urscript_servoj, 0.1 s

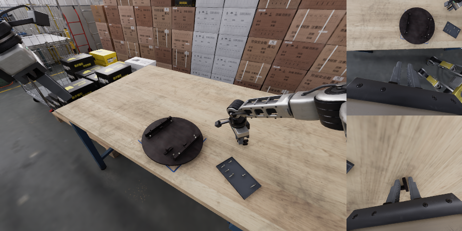R joints 82 46 -122 66 -98 65 -52, 483 -440 16, -6 -34 -94, 99 -16 0, 22. L joints 107 51 -86 97 -73 86 -9, 477 185 370, 18 -29 -94, -85 -52 0, 16. Torso joints 426. Base. Head -13 40. Camera 123 -19 549, 75 -17 -64, -22 -97 0
servoj([1.4383, 0.7976, -2.1350, 1.1544, -1.7173, 1.1268, -0.9123]) # right
rq_move(204) # right
servoj([1.8722, 0.8873, -1.4932, 1.7003, -1.2755, 1.5076, -0.1610]) # left
rq_move(218) # left
set_torso([0.426])
set_base([0.000, 0.000, 0.0000])
set_head([-0.2255, 0.6982])

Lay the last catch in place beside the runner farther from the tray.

rq_move(225) # right
set_base([0.000, 0.000, 0.0003])
